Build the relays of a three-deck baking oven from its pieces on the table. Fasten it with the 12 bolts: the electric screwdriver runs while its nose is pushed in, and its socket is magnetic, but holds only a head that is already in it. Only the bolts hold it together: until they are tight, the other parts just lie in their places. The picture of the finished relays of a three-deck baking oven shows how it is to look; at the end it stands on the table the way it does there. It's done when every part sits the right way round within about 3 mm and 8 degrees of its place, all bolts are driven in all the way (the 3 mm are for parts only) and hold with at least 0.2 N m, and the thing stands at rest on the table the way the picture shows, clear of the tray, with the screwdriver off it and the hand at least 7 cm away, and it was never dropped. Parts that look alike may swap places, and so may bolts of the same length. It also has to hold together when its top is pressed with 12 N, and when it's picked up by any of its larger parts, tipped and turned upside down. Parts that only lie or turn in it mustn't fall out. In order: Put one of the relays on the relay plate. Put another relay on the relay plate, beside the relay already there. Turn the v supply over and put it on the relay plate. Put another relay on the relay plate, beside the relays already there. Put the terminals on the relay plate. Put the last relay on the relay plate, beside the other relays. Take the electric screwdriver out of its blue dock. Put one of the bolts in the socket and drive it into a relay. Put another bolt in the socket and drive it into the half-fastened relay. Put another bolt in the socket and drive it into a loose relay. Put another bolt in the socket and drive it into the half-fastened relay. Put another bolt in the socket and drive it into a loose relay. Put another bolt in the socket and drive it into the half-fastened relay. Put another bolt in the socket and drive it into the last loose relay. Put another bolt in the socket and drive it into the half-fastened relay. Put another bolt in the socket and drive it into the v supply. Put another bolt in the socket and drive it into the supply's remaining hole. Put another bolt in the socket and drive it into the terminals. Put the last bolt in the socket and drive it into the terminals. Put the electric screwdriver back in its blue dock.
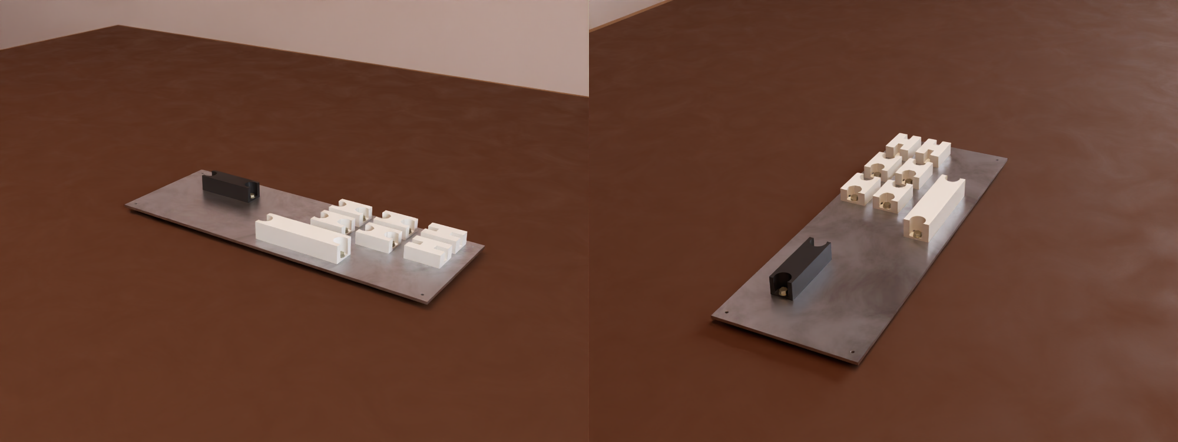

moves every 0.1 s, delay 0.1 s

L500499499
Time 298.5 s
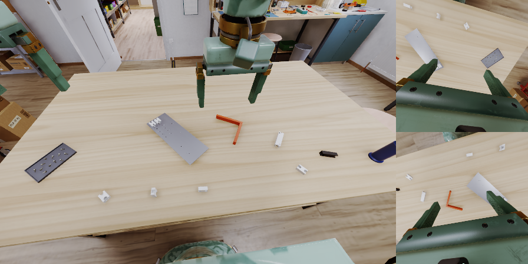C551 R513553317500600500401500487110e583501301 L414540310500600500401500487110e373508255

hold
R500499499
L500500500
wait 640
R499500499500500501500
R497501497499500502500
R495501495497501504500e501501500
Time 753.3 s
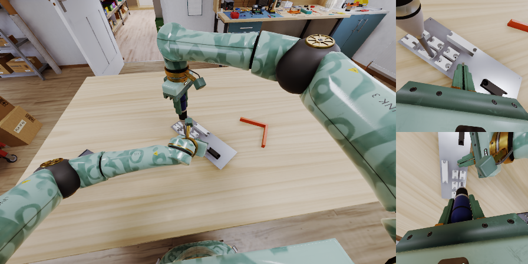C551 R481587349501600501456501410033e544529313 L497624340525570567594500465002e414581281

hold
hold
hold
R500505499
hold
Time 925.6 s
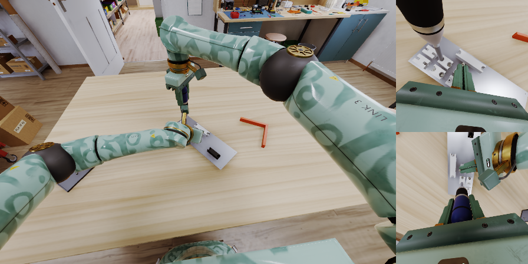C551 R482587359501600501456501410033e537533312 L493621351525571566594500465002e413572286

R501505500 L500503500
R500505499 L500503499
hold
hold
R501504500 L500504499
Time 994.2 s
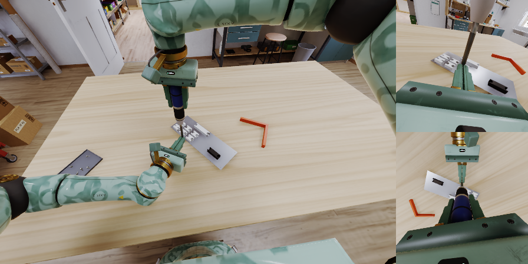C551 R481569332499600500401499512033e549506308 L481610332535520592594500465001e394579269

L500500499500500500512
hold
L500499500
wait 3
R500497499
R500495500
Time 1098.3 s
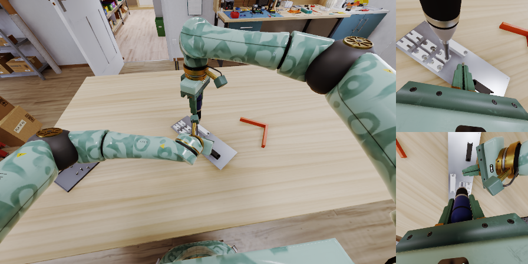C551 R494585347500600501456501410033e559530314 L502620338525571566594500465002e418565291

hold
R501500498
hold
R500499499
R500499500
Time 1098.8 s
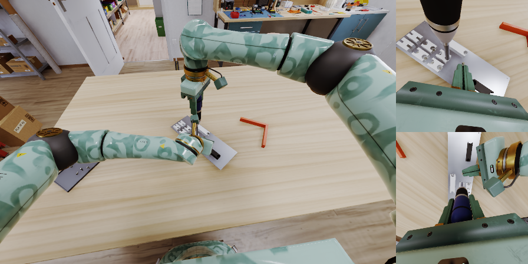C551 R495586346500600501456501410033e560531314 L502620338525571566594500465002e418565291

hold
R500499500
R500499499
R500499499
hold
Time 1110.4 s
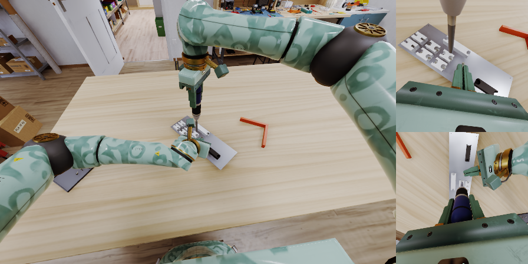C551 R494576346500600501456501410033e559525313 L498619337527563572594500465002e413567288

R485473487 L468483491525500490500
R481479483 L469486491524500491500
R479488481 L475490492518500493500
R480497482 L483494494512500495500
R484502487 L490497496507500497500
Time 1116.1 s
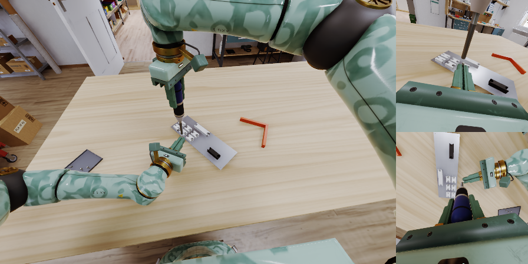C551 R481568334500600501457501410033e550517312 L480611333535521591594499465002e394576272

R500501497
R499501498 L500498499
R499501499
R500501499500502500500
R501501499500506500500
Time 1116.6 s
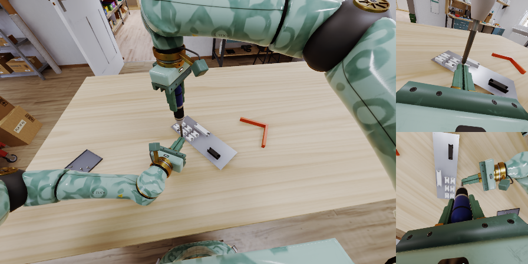C551 R480569333500600501457501410033e550518312 L480611332535521591594499465002e394576272

R500501499500510500500
R499501499500514500500
R499500499500517500500
R500499499500518500500
R500499499500518500500
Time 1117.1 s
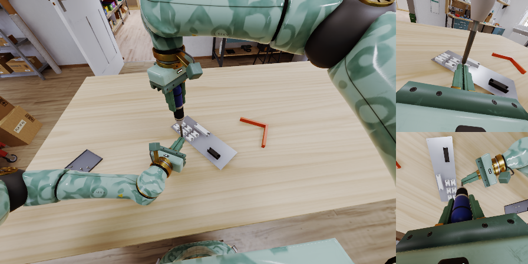C551 R480569333501600500437501422033e550515311 L480611332535521591594499465001e394576272

R501500500500517500500
R500500500500513500500
R500500500500508500500
R500500499501504500500
R500499499
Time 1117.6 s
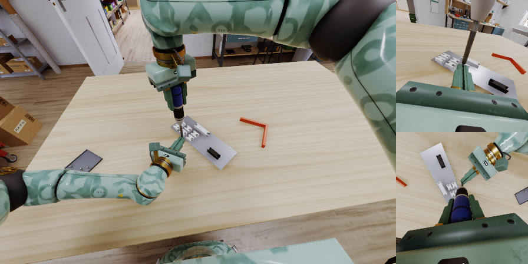C551 R480569333501600500421500439033e549513310 L480611333535521591594499465002e394576272

hold
hold
L500499499
L500499499501500500500
hold
hold
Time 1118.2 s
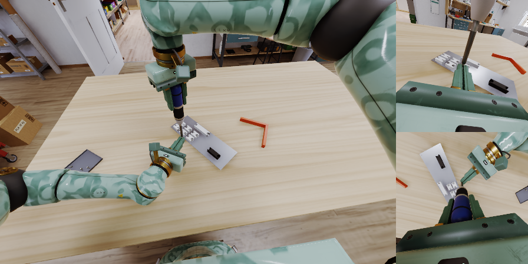C551 R480569333500600500420500439033e549513310 L480611333535521592594500465002e394576272

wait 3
R500499500500502500500
R500500500500505500500
R499500499501510500500
R499500499501516500500
R499499499501520500500
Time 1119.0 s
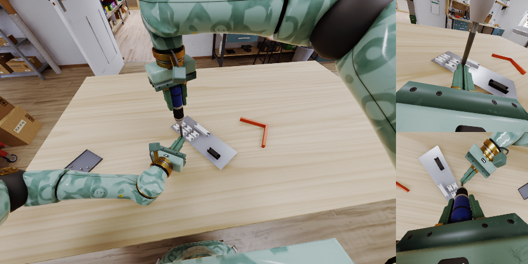C551 R480569333501600500412501452033e549511310 L480611333535520592594500465002e394576272

R500498499501524501500
R501498499501525501500
R502498500500525501500
R501499500500525500500
R500499499501526500500
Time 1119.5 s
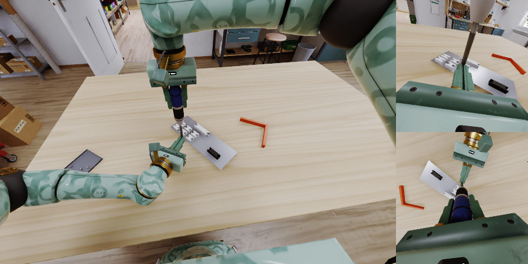C551 R481569333500600500400500495033e549507308 L480611333535520592594500465002e394576272

R499498498501526500500
R500498499501525500500
R500498500500525500500
R500498500500525500500
R500498499501524500500
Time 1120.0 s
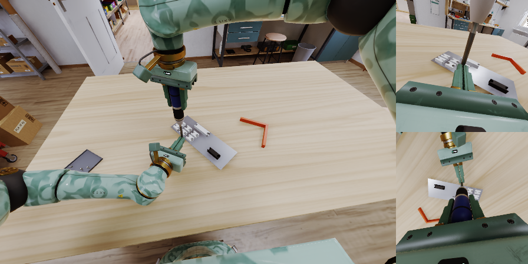C551 R481569333500600500408500538033e547503306 L480611333535520592594500465002e394576272

R500499499501522500500
R500499500501517500500
R500499500501511500500
R501499500501506500500
hold
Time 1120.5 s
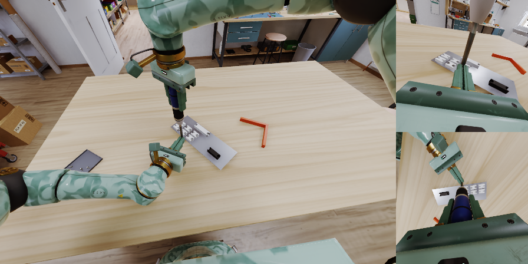C551 R481570332500600500424500565033e546499304 L480611333535520592594500465002e394576272

hold
hold
hold
hold
hold
R500498500
R500497500
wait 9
L500500499500500500514
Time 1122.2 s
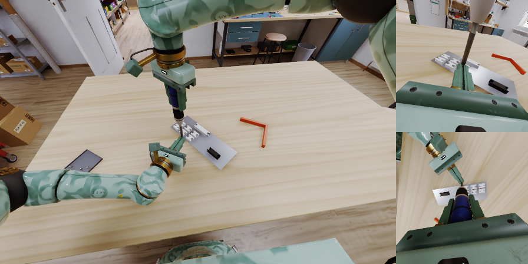C551 R481569333500600500424500565033e546499304 L480611333535520592594500465002e394576272

L500500499500500500511
hold
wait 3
R500498499
R500496499
R501494500
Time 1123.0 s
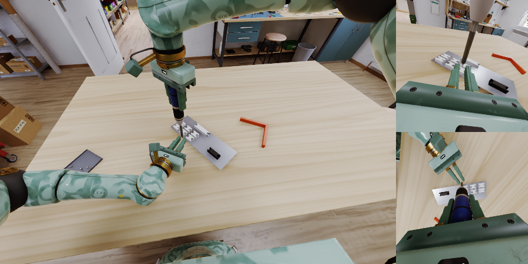C551 R481569333500600501424499565033e546499304 L480611333535520592594500465013e394576272

R502492504
R504491508e504507504
R503493509 Le501497503
R503497508
R501497503500500500500
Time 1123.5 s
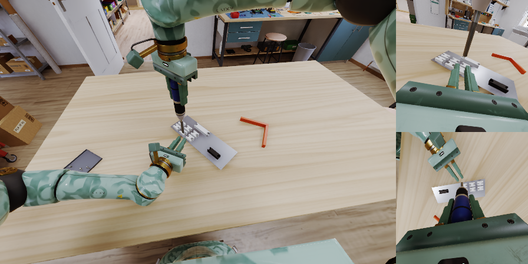C551 R482566335500600501424499565033e547500305 L480611332535520592594500465013e394575272

hold
hold
hold
hold
hold
hold
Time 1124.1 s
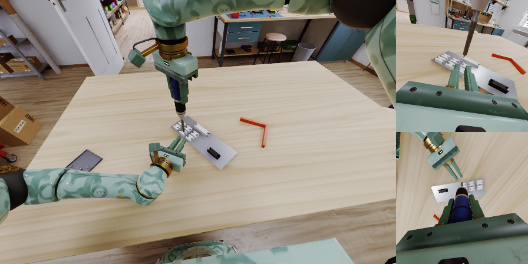C551 R482566337500600501424500565033e547501305 L480611333535520592594500465013e394575273

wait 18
L500499498
L498498496
R501497500 L495498494499499499503
R501497501500497500500 L488499494496496497500
R502497502500493500500 L480500495493492495495
R503499503500486500500 L469502500490487492500
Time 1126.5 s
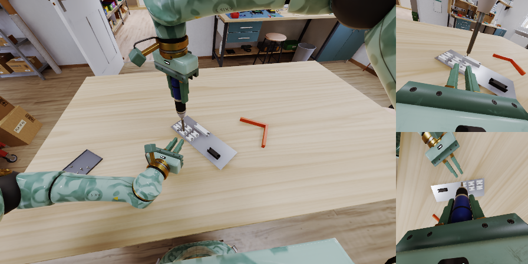C551 R483566337500600501421500561033e547501306 L475611330530524592595494470011e391575269

R504500505500478500500 L459504506486482489500
R505503507500469500500 L451505509483478486500e483496485
R506506509500463500500 L448507510482474483500
R506508510500459500500 L447505509484472481500
R506509510500456500500 L445504506485471480500e486494486
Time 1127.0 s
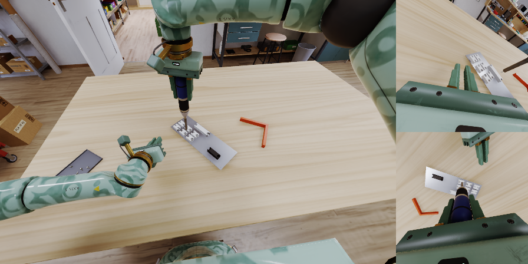C551 R485568341500600501401500515033e549507308 L453613334505544590594467511011e384575263

R506510509500456500500 L446503502486470480500
R506510509500456500500 L449503499488470481500
R506510510500456500500 L453503496490470482500
R506510510500458500500 L456501495491469483500
R506511508500464500500 L460501494492470483500
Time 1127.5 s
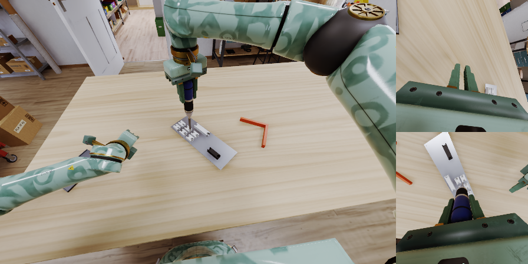C551 R488574347500600500422500438033e552520312 L426615334480566573556447563011e377572255

R506512507500470500500 L462502493494470484500e493493495
R505511506500478500500 L463503489495469484500
R504508505500486500500 L465502486496468484500
R502504503500493500500 L466502484496467485500
R501502501 L467501483496467485500
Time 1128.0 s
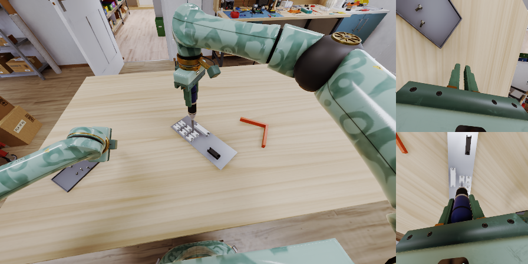C551 R490580351500600500455500411033e553529314 L406617328468580550495446584011e373568250

L470501483496466484500
L472500482497464484500
L476499482498462484500
R500498499 L478499480498461484500
R500498499500499500500 L480500480498460485500
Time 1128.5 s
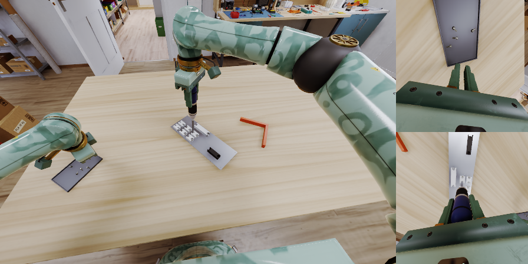C551 R490581351500600500455500411033e553529314 L390617317471593521424464555011e368563244

L482500479498459485500
L486500480498458484500
L489501480498459484500
L493504483498463486500
L495507486498469488500
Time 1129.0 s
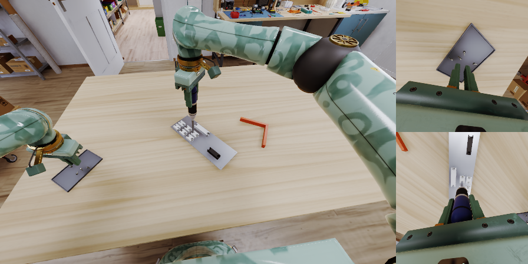C551 R490581351500600500456500410033e553530314 L383618307490600502401491486011e364557238

L497509489499477491500
L498508493500486494500
L499506496500493497500
L500504498
hold
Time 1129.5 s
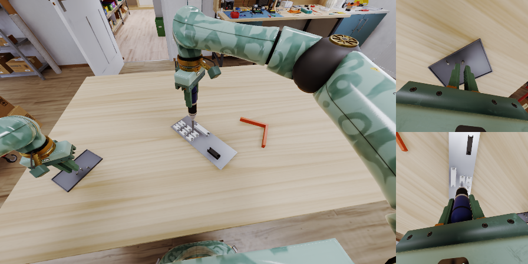C551 R490581351500600500456500410033e553530314 L382622304500600500407500462011e363556235

hold
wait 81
L501500498
L501500497
L501502494
L502504491500499500500
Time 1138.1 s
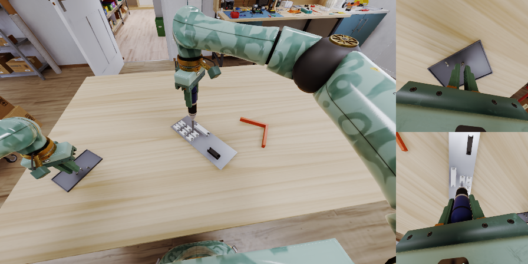C551 R490581351500600500456500410033e553530314 L382622304500600500407500463011e363556235

L502506492
L502508495
L502508498
L502505500
L501502500
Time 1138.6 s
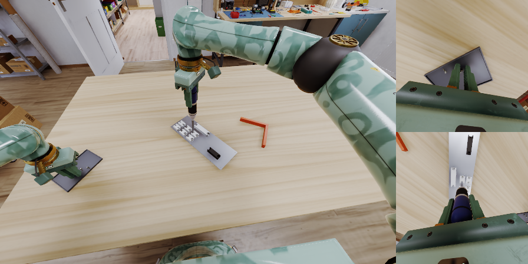C551 R490581351500600500456500410033e553530314 L383627301500600500408500462011e363557233

L501501499
hold
hold
L500499499500500500489
hold
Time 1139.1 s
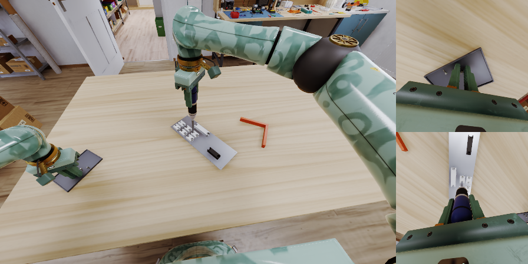C551 R490581351500600500456500410033e553529314 L383627301500600500408500462006e363557233

hold
L500499500
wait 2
L499499499
L498498498
L496498497
L494499497
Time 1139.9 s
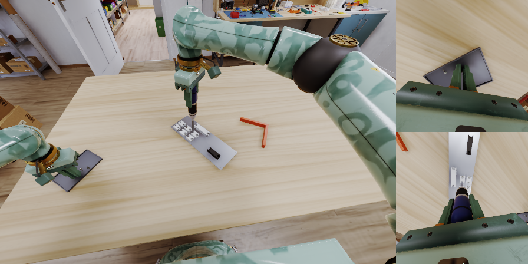C551 R490581351500600500456500410033e553530314 L383627301500600500408500462006e363557233

L493500498500501500500
L495500498
L497501498
hold
L500500499500500500515
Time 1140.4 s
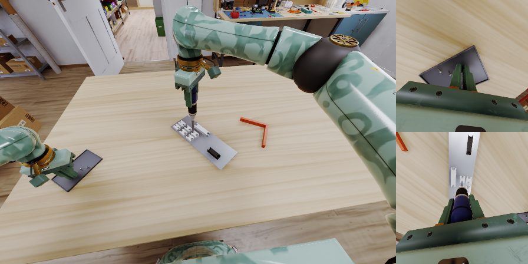C551 R490581351500600500456500410033e553530314 L380627300500600500407500463006e362556232

L500500500500500500505
hold
hold
hold
L500499501
L498498503
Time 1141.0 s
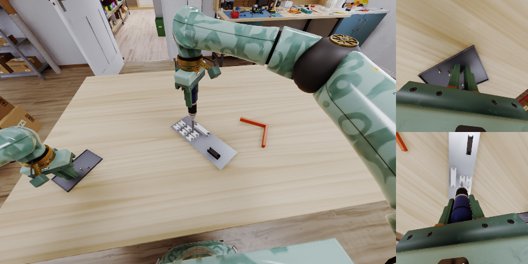C551 R490581351500600500456500410033e553530314 L380627300500600499407500463011e362556232

L497498506
L496498508
L496499508
L497499506
hold
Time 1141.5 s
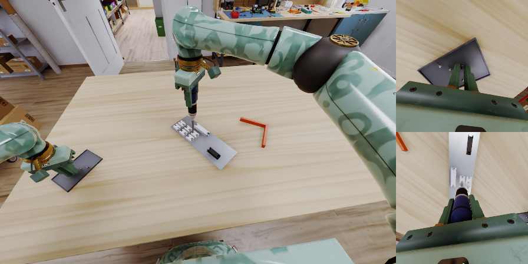C551 R490581351500600500456500410033e553529314 L378627303500600499407500463011e363557234

hold
hold
hold
hold
hold
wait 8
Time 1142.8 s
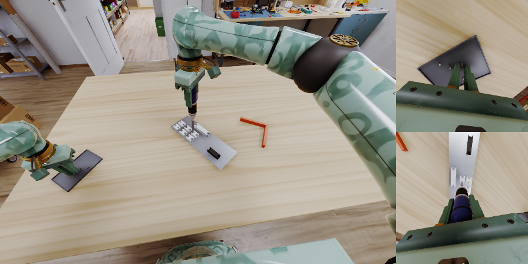C551 R490581351500600500456500410033e553529314 L378627304500600499407500463011e363558235

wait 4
R500501499 L500500500500498500500
R500503499 L500500500500496500500
R500504499 L500500500
R500503500 L500500500501499500489
R500503500 L501500499
R500503499
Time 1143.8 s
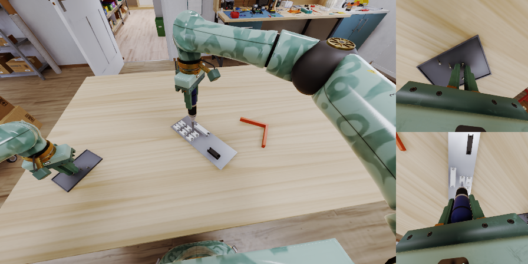C551 R490583351500600500456500410033e553531314 L378627304500600500409500459001e363558234

R500502499
R500501499
R500500499 L500499500
R500500499 L500498500
L500496500500502500500
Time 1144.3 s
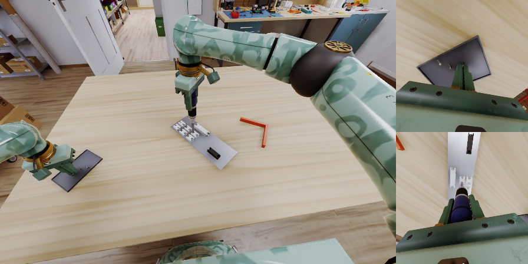C551 R490585351500600500456500410033e553532314 L378627304500600500409500459002e363558235

R500499500 L501493499500505500500
R500499499 L501489499500512500500
L502486499499520500500
R500499499 L508483500498529500500
R500500499 L516484501497536500500
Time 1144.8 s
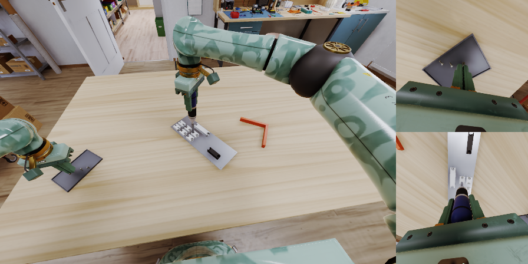C551 R490585351501600500456500410033e553532314 L379623304500600500403500476002e363556234

R500500500 L525489502494541500500
R500500500 L533493504492544502500
L542496505492546504500
L548497506492546505500
L551498508492545507500
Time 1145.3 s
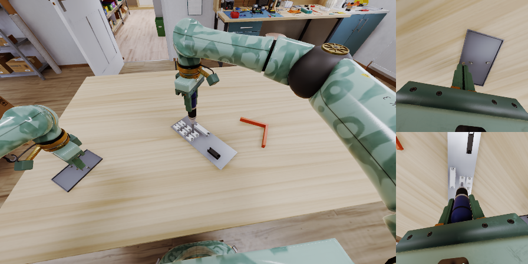C551 R490586351501600500456500410033e552533314 L396618306492599489418500558002e369562249

L552498510493545508500
L552499510495545509500
L551500509497545510500
L551500509499545510500e532503534
L550500510501545510500e531497532
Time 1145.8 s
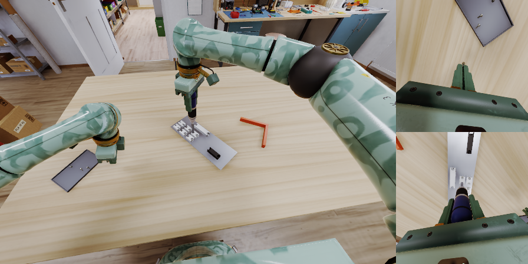C551 R490586351501600500456500410033e552533314 L423617312468595496490501600002e386567271

L550499511503545509500e531497528
L551498511504545509500
L553497511505545508500
L554498511507545507500
L555499513509545506500e524523500
